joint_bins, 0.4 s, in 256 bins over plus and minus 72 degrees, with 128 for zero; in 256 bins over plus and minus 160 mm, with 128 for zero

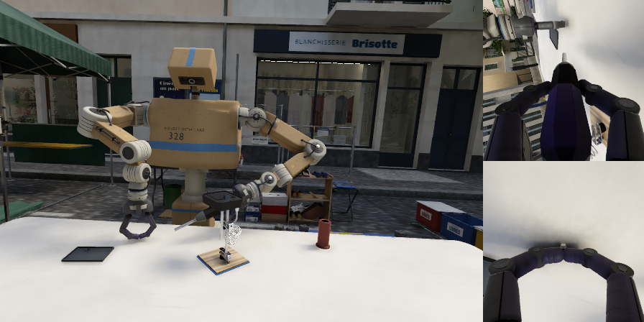R joints 86 6 -114 84 -65 -3 52, 373 -109 7, 0 0 -100, -45 89 1, 0, tips 0 -7 129, 0 6 129. L joints 15 67 -65 125 1 -1 38, 317 144 107, 47 -81 -35, -15 32 -93, 27, tips 0 24 146, 0 -20 145. Torso joints 487. Base. Camera 1155 258 409, -99 -3 -14, -4 100 4

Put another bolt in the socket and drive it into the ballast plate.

129 128 129 129 127 128 129 0 128 128 128 128 128 127 128 128 128 128 128 128 128 25 128 128 128 128 128 128 128 128 128 128
